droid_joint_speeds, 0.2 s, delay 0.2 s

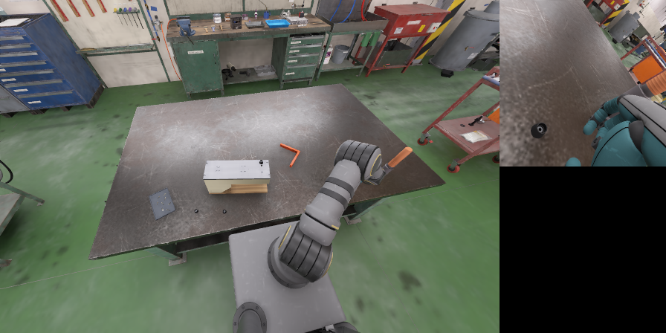R joints 45 60 -24 85 94 15 -80, 336 -488 815, 1 0 -100, 51 -86 0, 19, tips 14 17 90, 14 61 91, 5 36 62. Torso joints 587. Base. Camera 12 143 1550, 58 -12 -81, -20 -98 0

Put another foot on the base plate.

[-0.04, 0.17, 0.05, -0.17, 0.02, -0.08, 0.07, 0.76, 0.000, 0.000, 0.000, 0.000, 0.000, 0.000, 0.000, 0.000, 0.000, 0.000, 0.000, 0.000, 0.00]
